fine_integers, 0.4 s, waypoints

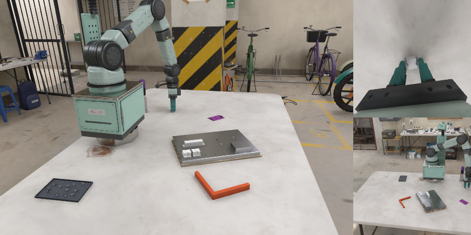R 166 379 783, 0 -1 -100, -27 96 0, 34. Camera 550 -932 1271, -25 89 -37, 97 26 -2
16588,37928,78337,4257,-31105,83,3422

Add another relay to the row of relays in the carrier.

16595,37947,77769,4171,-31103,33,2656
